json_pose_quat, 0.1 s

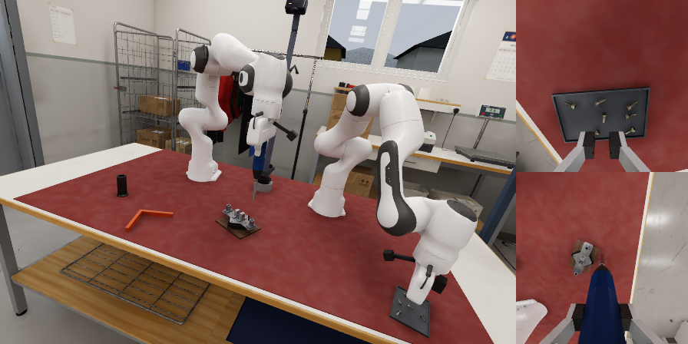R 509 97 362, 0 0 -100, 100 -1 0, 34. L 568 626 65, -3 -6 -100, -93 36 1, 15. Camera 1262 304 576, -90 -25 -35, -31 94 13
{"right": {"position": [0.509, 0.097, 0.362], "rotation": [0.000, 0.709, 0.705, 0.001], "gripper": 0.034}, "left": {"position": [0.568, 0.626, 0.065], "rotation": [0.032, 0.565, -0.825, 0.017], "gripper": 0.015}}

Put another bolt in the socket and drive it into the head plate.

{"right": {"position": [0.509, 0.097, 0.363], "gripper": 0.024}, "left": {"position": [0.575, 0.652, 0.058], "rotation": [0.007, 0.569, -0.823, 0.002]}}
